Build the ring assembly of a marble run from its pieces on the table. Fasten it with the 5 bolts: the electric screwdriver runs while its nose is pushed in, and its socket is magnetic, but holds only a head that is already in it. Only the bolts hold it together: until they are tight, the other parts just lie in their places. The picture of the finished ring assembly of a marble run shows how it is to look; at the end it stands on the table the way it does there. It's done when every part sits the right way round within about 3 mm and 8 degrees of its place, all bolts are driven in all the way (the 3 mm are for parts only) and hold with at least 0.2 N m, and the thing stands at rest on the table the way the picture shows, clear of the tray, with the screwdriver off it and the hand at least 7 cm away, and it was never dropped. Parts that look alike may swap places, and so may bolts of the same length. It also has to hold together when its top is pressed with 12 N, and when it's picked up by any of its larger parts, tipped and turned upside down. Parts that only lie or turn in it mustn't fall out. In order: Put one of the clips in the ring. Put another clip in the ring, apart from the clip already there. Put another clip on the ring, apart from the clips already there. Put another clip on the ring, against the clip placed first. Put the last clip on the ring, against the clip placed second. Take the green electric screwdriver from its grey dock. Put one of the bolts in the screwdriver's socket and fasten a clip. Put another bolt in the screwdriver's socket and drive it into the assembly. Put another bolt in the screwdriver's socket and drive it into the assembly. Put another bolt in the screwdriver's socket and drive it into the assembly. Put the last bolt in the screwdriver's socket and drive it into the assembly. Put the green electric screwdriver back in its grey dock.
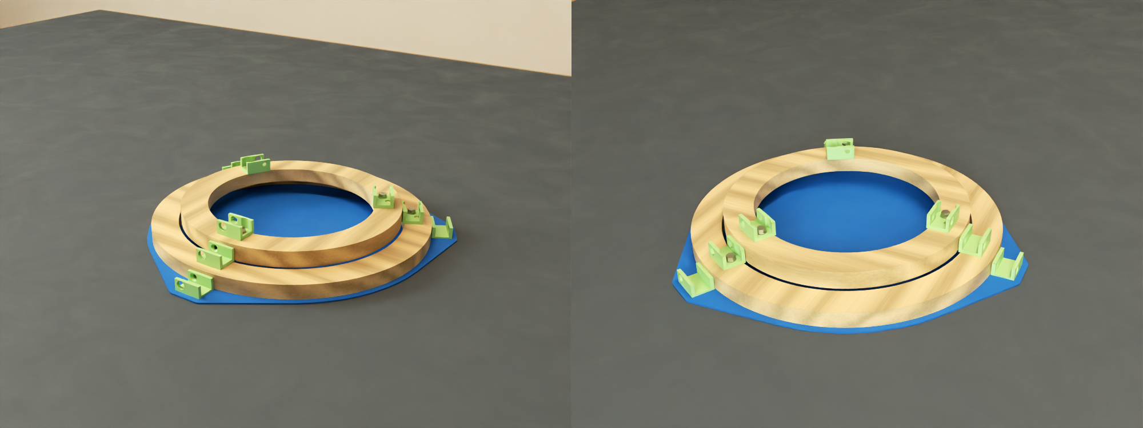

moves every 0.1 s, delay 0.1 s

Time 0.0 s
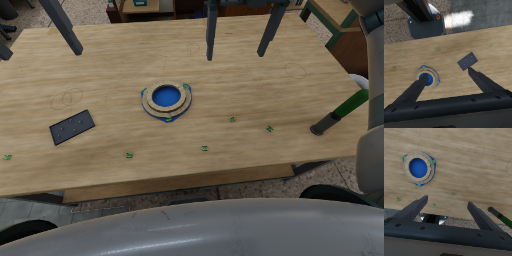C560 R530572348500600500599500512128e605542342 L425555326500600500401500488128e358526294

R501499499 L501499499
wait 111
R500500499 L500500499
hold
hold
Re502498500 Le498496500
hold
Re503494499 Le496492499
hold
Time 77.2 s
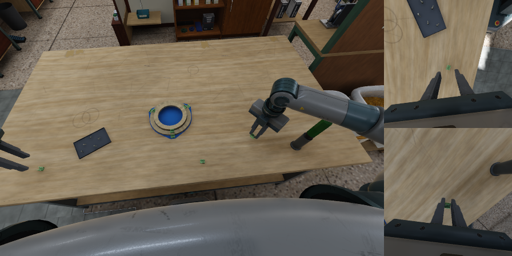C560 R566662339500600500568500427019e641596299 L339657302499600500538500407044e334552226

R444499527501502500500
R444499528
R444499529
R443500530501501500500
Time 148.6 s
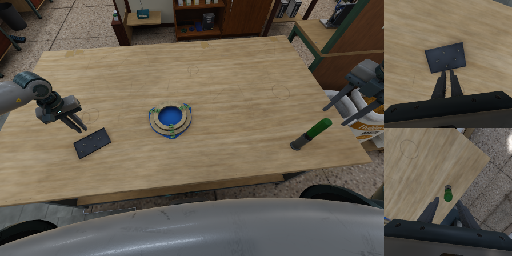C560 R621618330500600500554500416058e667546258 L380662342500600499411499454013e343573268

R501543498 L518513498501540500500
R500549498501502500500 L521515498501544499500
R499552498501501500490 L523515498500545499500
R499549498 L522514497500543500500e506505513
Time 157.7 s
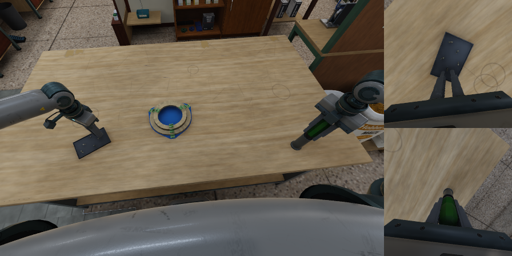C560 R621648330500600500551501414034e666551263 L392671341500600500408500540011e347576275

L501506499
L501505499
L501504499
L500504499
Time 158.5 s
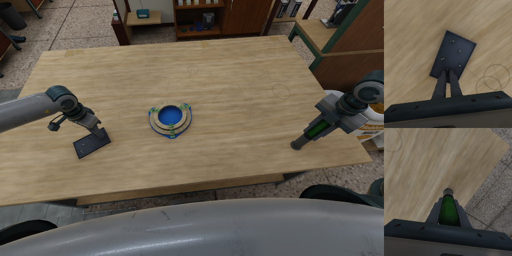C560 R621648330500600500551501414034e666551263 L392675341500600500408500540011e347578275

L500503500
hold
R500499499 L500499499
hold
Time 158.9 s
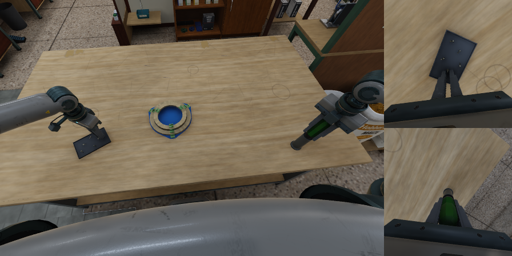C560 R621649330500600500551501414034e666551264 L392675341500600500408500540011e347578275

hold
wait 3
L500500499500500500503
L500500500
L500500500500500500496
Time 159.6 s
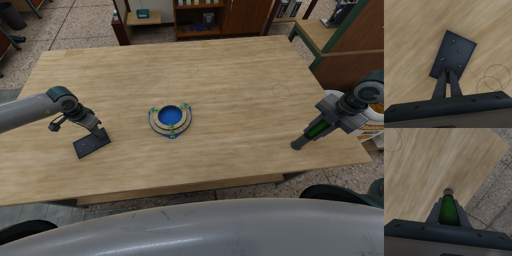C560 R621648330499600500551501414034e666551263 L392675341500600500408500540011e347578275

hold
hold
hold
L500500499500500500495
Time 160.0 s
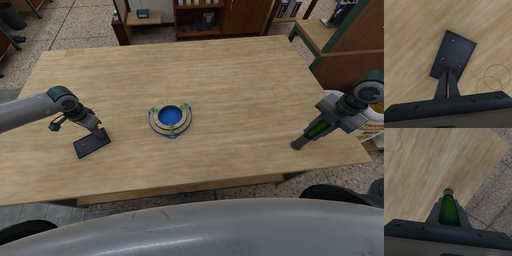C560 R621648330499600500551501414034e666551263 L392675341500600500408500540004e347578275

hold
hold
hold
hold
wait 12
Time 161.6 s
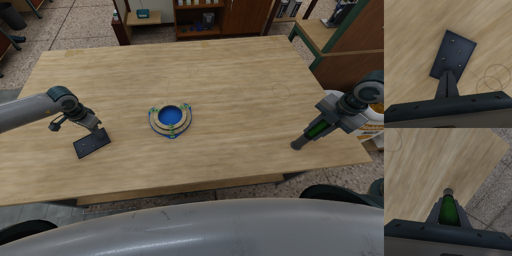C560 R621648330499600500551501414034e666551263 L392675341500600500408500540002e347578275

hold
R500497499 L500498499
R500493499 L500496499
R501485499 L501491499501499499500
R500475499 L502487499501496497500
R499463500 L507483498501491494500
R497454500 L513482497500486490500
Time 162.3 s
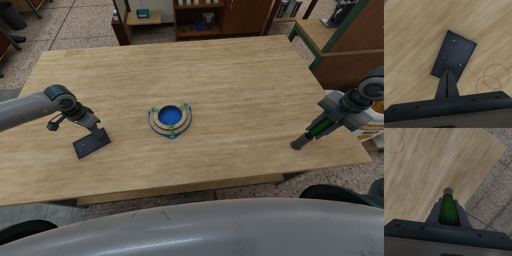C560 R621640330500600500551501414034e666549261 L394671340504600501406503534002e346577274

R497447501 L521484496499479485500
R497445500 L528488495498474481500
R494446500500499500500 L534492495496469478500
R490450500500498500500 L536494495495467475500
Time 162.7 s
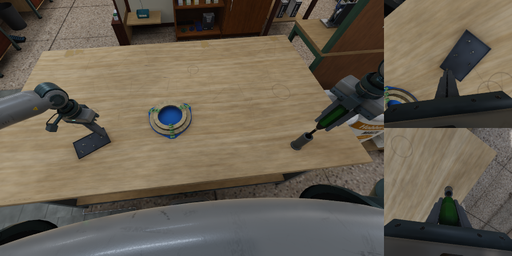C560 R620623330500600501552501414034e667546259 L403667339524597502403524505002e344577269

R478460500500495500500 L537494495492467474500
R466470500500493500500 L536494495490467474500
R452482500500490500500 L536493496487468474500
R443491502500488500500 L536492497485469473500
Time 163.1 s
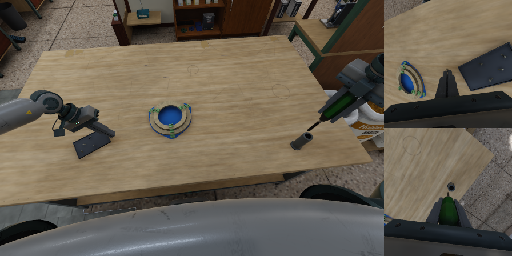C560 R609614330500600501559501419034e666549265 L416666338550587505419548466002e343579264

R436498502500487500500 L536492497483471473500
R432501500500486500500e479528564 L534492497482472473500
R430501500500486500500 L534492496480474473500
R431499501500485500500 L533491494478475473500
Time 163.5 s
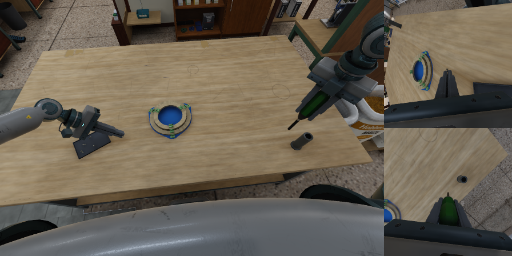C560 R589614331500600500569500428034e660558284 L426664337569572508448557436002e344584261

R432499502500486501500 L533491493476477472500e506520496
R433500501500486501500 L534491492474479472500
R433500500500486501500e452517567 L534492493473482472500
R432499500500485500500e448506566 L534491493472484472500
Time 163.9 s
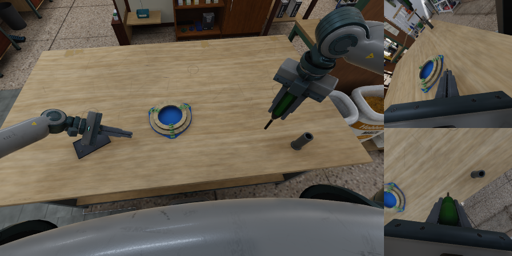C560 R564614332500600500581500442034e646566307 L439660335588546510488542410002e346590259

R432499500500485500500e445493563 L533490495471486473500
R431499500500486500500e441491560 L532488496472489473500
R431501500500486501500e438492555 L531489496475492476500
R431502500500486501500e435489551 L531489498479494480500
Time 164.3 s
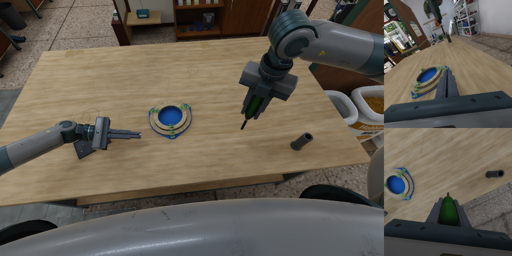C560 R544616332500600500589500454034e627565328 L449658334596524510507516402002e351600259

R431501500500486501500 L529490499485496486500
R431499499500486500500e430493541 L525492499490498491500
R431498500500486501500 L520494499
R432497502501485501500 L515496499
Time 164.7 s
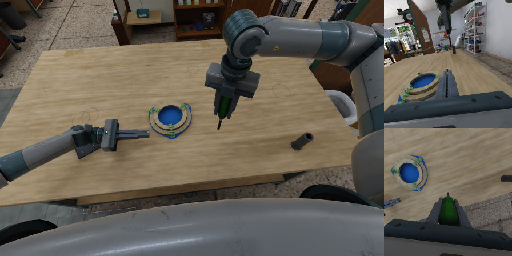C560 R518617332500600499596499471034e604563342 L458656334599513511511500401002e355606261

R432498502501485501500 L510498499
R432498501501486501500e431487522
R431499500500486501500e431482518
R430501500500486501500 Le500501501
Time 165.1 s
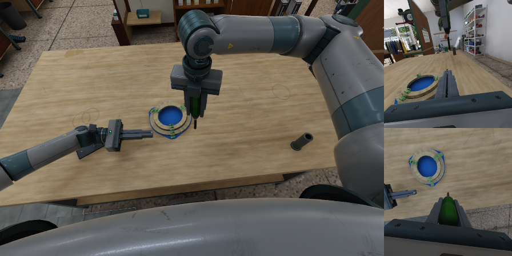C560 R498615333500600500599500485034e580559350 L460654334599513511511500401002e355605261

R430500500500486501500 L501498499500500500500
R432501500501486501500
R438503500501487501500
R446505501501488501500 L501499499
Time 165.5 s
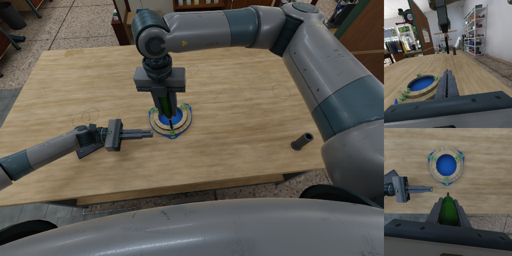C560 R476617333501600499600499502034e558557352 L460655334599513511511500401002e356606261

R457507501500491501500
R469508501500493501500
R482507501
R492505501
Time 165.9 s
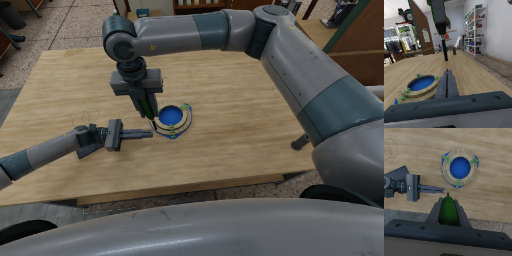C560 R463620333500600499599500511034e546559351 L460655334599513511511500401002e356606261

R498503500
hold
R501499499
hold
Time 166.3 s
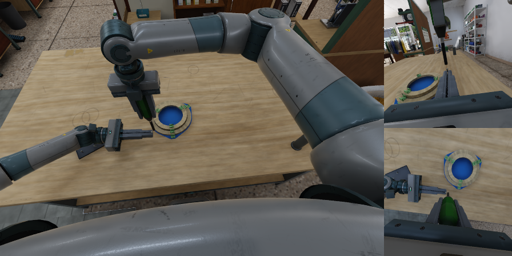C560 R462622334500600499599500511034e545560351 L460655334599513511511500401002e356606261

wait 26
R499498498
R496498498
R494499497
R493501497
R494502498
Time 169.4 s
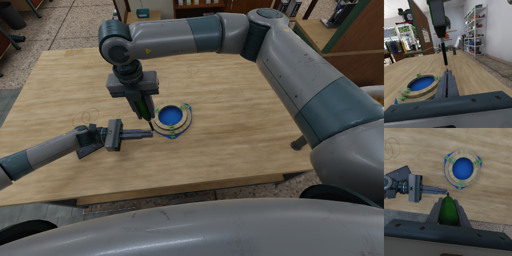C560 R461622333500600499599500511034e544560350 L460655334599513511511500401002e356606261

R497502498
R499501499
R501502498
R501502498
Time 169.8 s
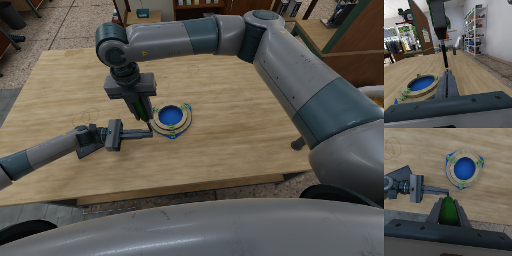C560 R459623333500600499599500511034e543561350 L460655334599513511511500401002e356606261

R502502498
R502501499
R501501499
R501501499
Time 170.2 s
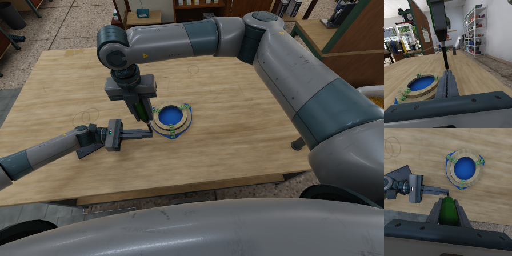C560 R459624333500600499599500511034e543561350 L460655334599513511511500401002e356606261

R500501499
hold
R501501499
hold
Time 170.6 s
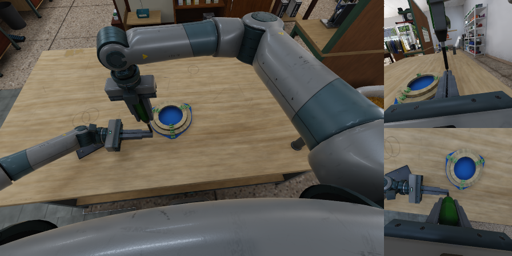C560 R459625333500600499599500511034e542561350 L460655334598513511511500401002e356606261

R503502499
hold
R502503499
R501503499
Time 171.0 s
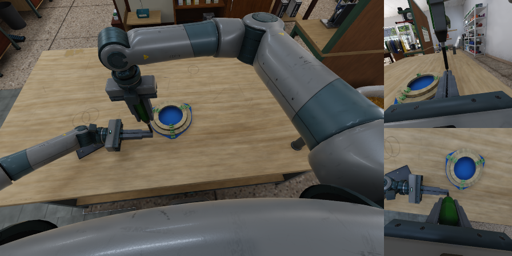C560 R460625333500600499599500511034e543562350 L460655334598513511511500401002e356606261

R501504499
hold
R501503499
hold
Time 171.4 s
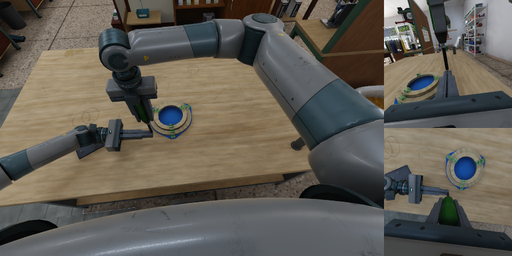C560 R459626333500600499599500511034e543562350 L460655334598514511511500401002e356606261

R501502499
hold
R502502499
R502503499
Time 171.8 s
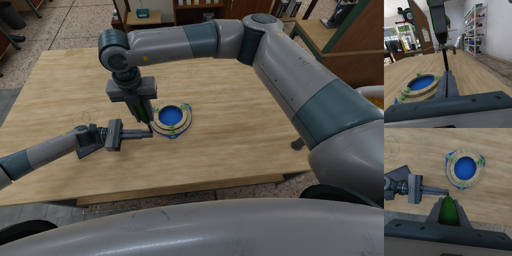C560 R459626333500600499599500511034e543562350 L460655334598513511511500401001e356606261

hold
hold
hold
R501500499
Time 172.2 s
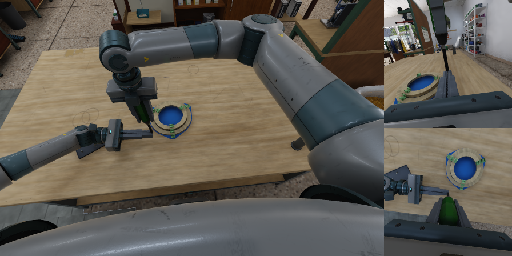C560 R459627333500600499599500511034e543562350 L460655334598513511511500401002e356606261

R501498499
R501497499
hold
hold
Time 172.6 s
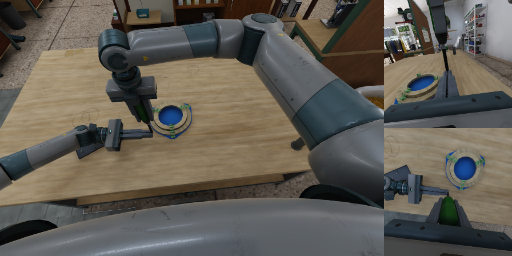C560 R459626333500600499599500511034e543562350 L460655334599513511511500401002e356606261

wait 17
L501498499500500500514
R501499499
R501498499
R502495499
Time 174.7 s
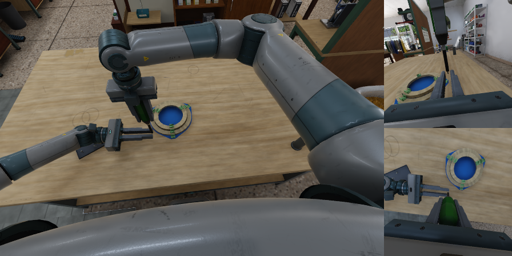C560 R459626333500600499599500511034e543562350 L460655334599513511511500401016e356606261

hold
R502495499
R501495499
R501494499
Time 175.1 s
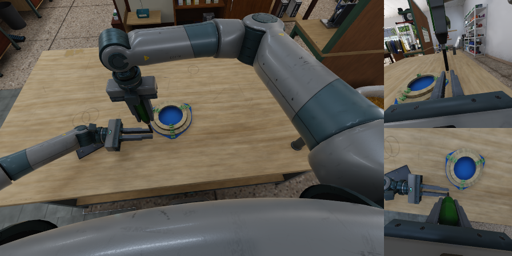C560 R460626333500600499599500511034e543562350 L460655334599513511511500401016e356606261

R501492499
R501490499
R501488499
R501487499
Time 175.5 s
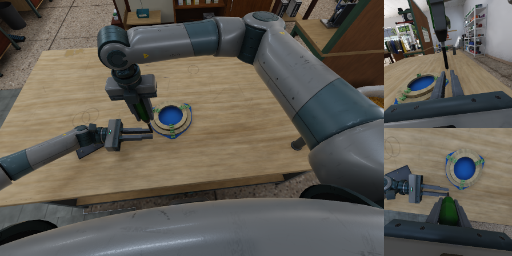C560 R460623333500600499599500511034e543560350 L460655334599513511511500401016e356606261

R501488500
R501490500
R501492499
hold
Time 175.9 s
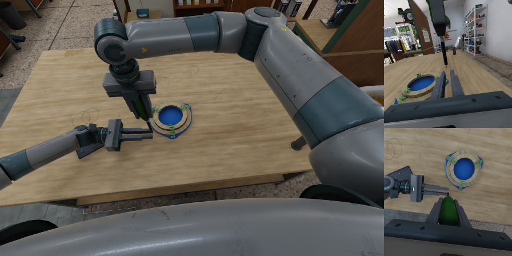C560 R460620333500600499599500511034e543558350 L460655334599513511511500401016e356606261

hold
hold
hold
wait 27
L501499499500500500484
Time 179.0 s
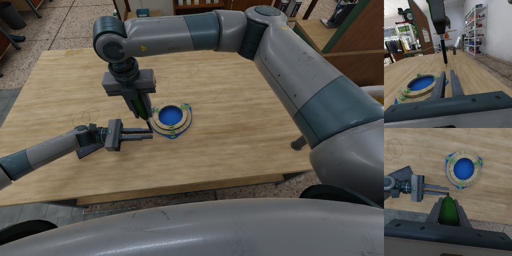C560 R460620333500600499599500511034e543558350 L460655334599513511511500401016e356606261

R503497501 L501499501500500501500
R505496503 L502499503500500502500
R510495508501499500500 L501500509500500506500
R515496513 L500502515499500510500
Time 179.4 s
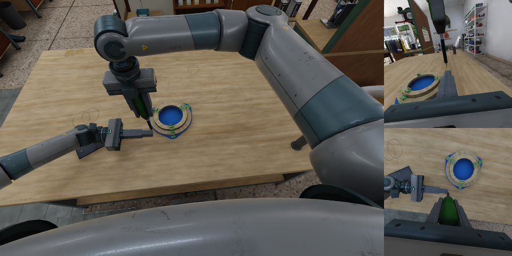C560 R461619334500600499599500511034e544558351 L460655335598515511511500401000e356605262

R521500519501499501500 L500504524498500515500
R526505523 L500505531498500519500
R529514526 L500505536498500522500
R530522527 L499506537498500523500
